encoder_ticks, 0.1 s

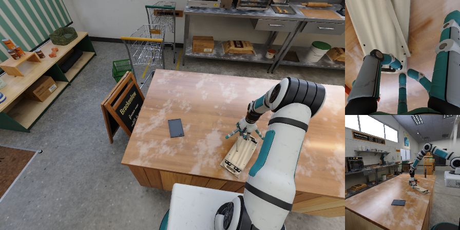R joints 17 53 92 -8 35 -15, 598 -185 44, -2 -7 -100, 100 8 -3, 23, tips 0 -20 133, 111 -36 131, 11 16 132, -11 16 133, -111 -36 131. Torso joints 720. Base. Camera 18 197 900, 61 9 -78, 15 -99 0
2242,2655,3096,1962,2445,1875,23,0,-20,133,111,-36,131,11,16,132,-11,16,133,-111,-36,131,720,0,0,2048

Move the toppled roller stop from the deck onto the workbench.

2256,2639,3108,1982,2449,2153,28,0,-21,133,113,-37,129,12,17,132,-12,17,133,-113,-37,129,720,0,0,2048
